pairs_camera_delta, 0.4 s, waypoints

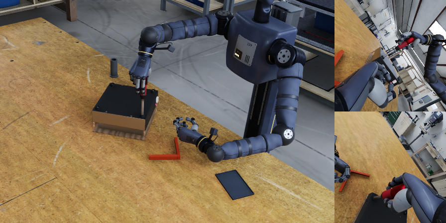R -101 -93 1768, -6 78 62, -30 58 -75, 22, tips 15 29 124, 23 66 125, 6 66 125, -10 43 56, -22 42 51. L 73 26 1827, -11 -68 72, 99 -1 13, 3, tips 18 -34 106, 18 -60 108, 6 -43 74, -10 -40 66, -21 -39 60. Base. Camera 1152, 6 -83 -55

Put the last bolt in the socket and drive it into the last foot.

R: position x=+0 y=-1 z=+2 rotation rx=-0.3 ry=-0.4 rz=+0.2 grip=-15 thumb thumb_x=+1 thumb_y=+22 thumb_z=-8 index index_x=-1 index_y=-11 index_z=-3 middle middle_x=+1 middle_y=-9 middle_z=-3 ring ring_x=-1 ring_y=-1 ring_z=+1 little little_x=+1 little_y=-1 little_z=+1 | L: position x=+0 y=+0 z=+0 grip=+1 index index_x=+0 index_y=+0 index_z=+0 middle middle_x=+0 middle_y=+0 middle_z=-1 ring ring_x=+0 ring_y=+0 ring_z=+0 little little_x=+0 little_y=+0 little_z=-1 | base forward=+0 left=+0 turn_left=+0.0
